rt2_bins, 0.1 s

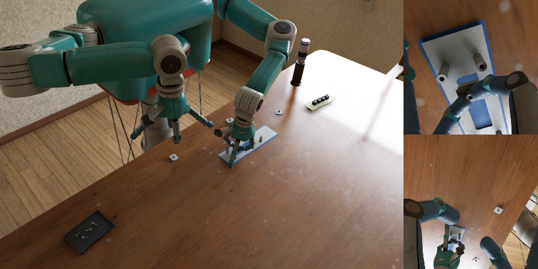R 432 -260 260, -1 0 -100, -87 50 1, 34, tips 0 -24 111, 96 0 108, 0 24 111, -94 0 111. L 431 11 19, -10 0 -99, -90 -42 9, 5, tips 0 9 111, 88 0 115, 0 -9 111, -89 0 114. Base. Camera 917 -643 816, -52 52 -67, 70 71 1

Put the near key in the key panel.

0 128 128 128 128 128 128 185 128 128 128 128 128 128 128 128 128 128 128 128 128 128 126 128 128 128 255 128 128 128 128 128 128 128 128 128 128 128 128 128 128 128
